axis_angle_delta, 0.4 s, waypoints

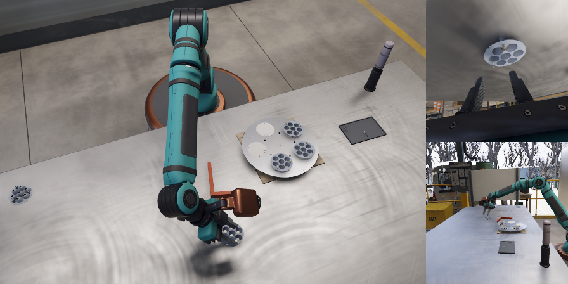R 931 137 59, 5 65 -76, -100 7 -1, 44. Base. Camera 1384 87 1046, -63 -1 -78, -2 100 0

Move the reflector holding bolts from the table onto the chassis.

position: -0.6 -0.1 -0.2; rotation: -0.74 0.13 -0.66 19.7; gripper: 6.0
base: 0.0 0.0 0.0
